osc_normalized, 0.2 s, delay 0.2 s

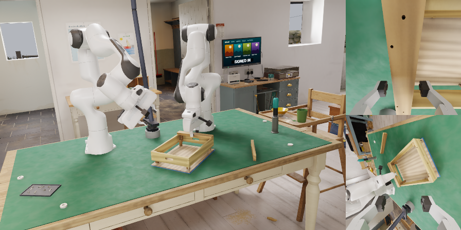R 503 -176 287, 0 71 -70, 0 -70 -71, 60. L 346 139 98, 0 0 -100, 59 -81 0, 54. Camera 1746 -580 650, -89 37 -27, 40 91 -6

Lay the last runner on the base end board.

[0.000, 0.000, 0.000, 0.000, 0.000, 0.000, -0.51, 0.000, -0.005, 0.047, 0.000, 0.000, 0.000, -0.36]
